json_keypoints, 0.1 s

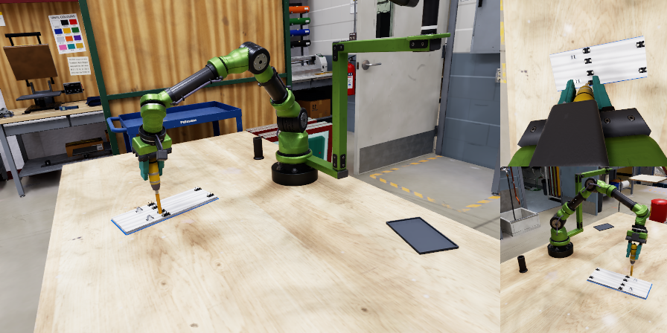R 506 39 150, 10 -42 -90, -97 -25 0, 34. Camera 621 1013 473, -38 -86 -33, -90 43 -8
{"arm": {"points": [493.8, 89.3, 258.4, 532.3, 45.6, 150.0, 480.0, 32.3, 150.2]}}

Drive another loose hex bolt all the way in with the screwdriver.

{"arm": {"points": [491.4, 87.5, 258.2, 513.4, 39.7, 149.9, 494.0, 34.8, 150.0]}}
